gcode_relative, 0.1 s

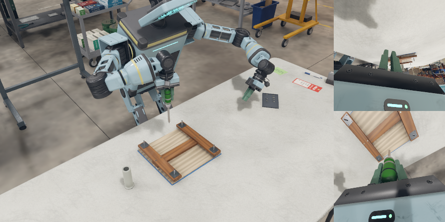R 418 -193 275, 0 1 -100, -37 -93 -1, 31. L 515 280 107, -8 -63 -77, 88 -41 25, 9. Base. Camera 1406 -919 1122, -65 47 -60, 61 79 -4

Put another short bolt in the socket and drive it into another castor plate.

T1 G91 G1 X-5.5 Y-20.5 Z-4.0 A0.0 B0.2 C2.2 S0.0
T2 G91 G1 X2.9 Y22.6 Z-4.2 A4.2 B-1.8 C-2.0 S9.3
